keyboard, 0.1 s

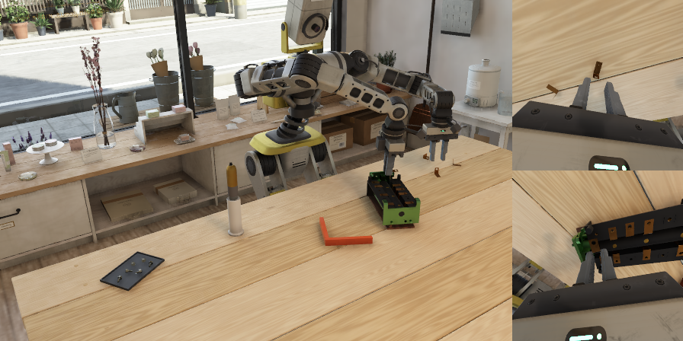R 386 648 1456, -4 99 12, 4 12 -99, 13. L 611 693 1649, 0 100 0, -100 0 -2, 27. Base. Camera 760, -2 40 92, 100 5 0

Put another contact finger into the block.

R> f2 l1 x13
